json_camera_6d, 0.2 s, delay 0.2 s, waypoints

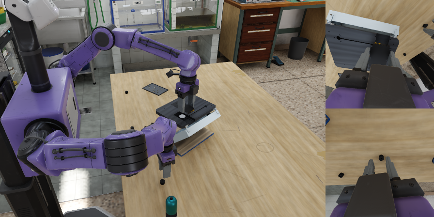R 8 246 1019, 1 83 55, 35 51 -79, 34. L 102 -9 1112, 1 84 55, -72 38 -58, 53. Base. Camera 827, -1 -84 -55
{"right": {"position": [0.008, 0.246, 1.019], "rotation": [0.938, -0.202, 0.282, 0.347, 0.512, -0.785], "gripper": 0.034}, "left": {"position": [0.102, -0.009, 1.112], "rotation": [0.693, 0.392, -0.605, -0.721, 0.383, -0.577], "gripper": 0.053}, "base": [0.000, 0.000, 0.000]}

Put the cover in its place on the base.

{"right": {"position": [0.008, 0.246, 1.019], "rotation": [0.936, -0.202, 0.290, 0.353, 0.513, -0.782], "gripper": 0.034}, "left": {"position": [0.108, 0.004, 1.112], "rotation": [0.695, 0.386, -0.607, -0.719, 0.387, -0.577], "gripper": 0.047}, "base": [0.000, 0.000, 0.000]}
